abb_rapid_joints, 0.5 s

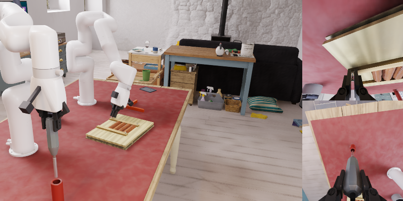R joints -14 -5 -24 105 -2 79 59, 415 -618 327, 0 0 -100, -99 11 0, 33. L joints 40 3 -12 147 45 41 47, 348 94 61, -23 -40 -89, 83 -55 3, 6. Camera 899 -1329 713, -22 91 -35, 97 25 4
T_ROB_R: MoveAbsJ [-13.5,-4.7,-24.3,105.4,-2.0,79.2,59.1], vmax, fine, tool0;
T_ROB_R: g_MoveTo 33.1;
T_ROB_L: MoveAbsJ [40.3,2.9,-12.1,146.5,45.4,41.0,46.6], vmax, fine, tool0;
T_ROB_L: g_MoveTo 6.1;

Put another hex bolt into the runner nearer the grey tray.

T_ROB_R: MoveAbsJ [-13.5,-4.7,-24.3,105.2,-2.1,79.3,59.1], vmax, fine, tool0;
T_ROB_R: g_MoveTo 20.0;
T_ROB_L: MoveAbsJ [40.3,3.3,-12.0,146.5,45.9,40.7,46.1], vmax, fine, tool0;
T_ROB_L: g_MoveTo 21.6;
